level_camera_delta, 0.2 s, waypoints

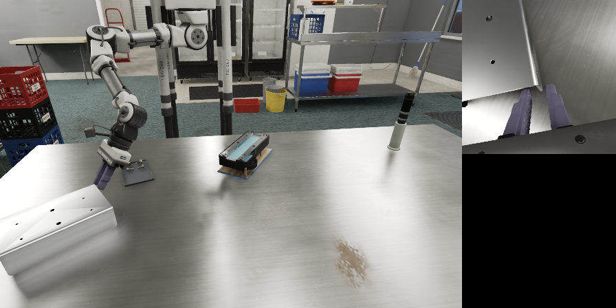R -391 463 687, -45 80 -39, -66 0 75, 22. Base. Camera 520, 0 47 88, 100 1 0

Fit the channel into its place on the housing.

R485525485501500500500 B500500500
